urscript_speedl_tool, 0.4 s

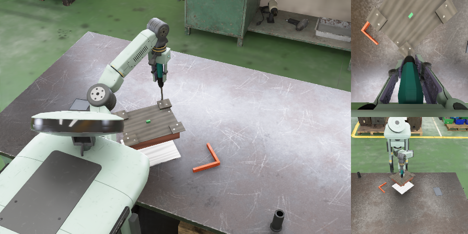R -81 1100 1419, 0 100 0, -92 0 39, 27. Base. Camera 1448, -1 69 73, 100 1 0

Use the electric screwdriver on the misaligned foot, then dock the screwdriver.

speedl(in_tool([-0.001, 0.002, -0.001, 0.01, 0.00, 0.06]), a=5)
rq_move(255)
set_base([0.000, 0.000, 0.000])
